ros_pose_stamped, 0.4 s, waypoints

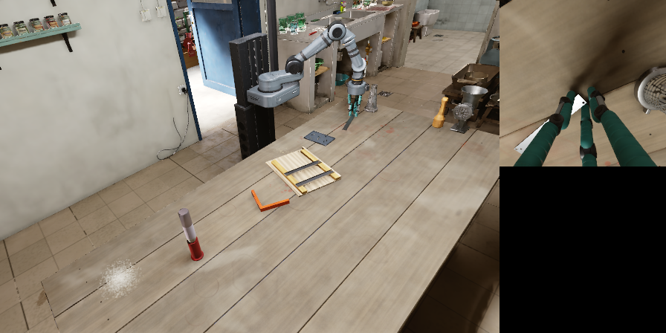R 423 358 776, 0 0 -100, -29 96 0, 28. Base. Camera 1295 -1214 1657, -64 51 -58, 67 73 -10
pose: {position: {x: 0.4231, y: 0.3575, z: 0.7756}, orientation: {x: -0.149, y: 0.989, z: 0.001, w: 0.002}}
gripper: {position: 0.0282}
base: {forward: 0.0000, left: 0.0000, turn_left: 0.000}

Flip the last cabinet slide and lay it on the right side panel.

pose: {position: {x: 0.4229, y: 0.3574, z: 0.9310}, orientation: {x: -0.149, y: 0.989, z: 0.010, w: -0.001}}
gripper: {position: 0.0267}
base: {forward: 0.0000, left: -0.0001, turn_left: 0.000}
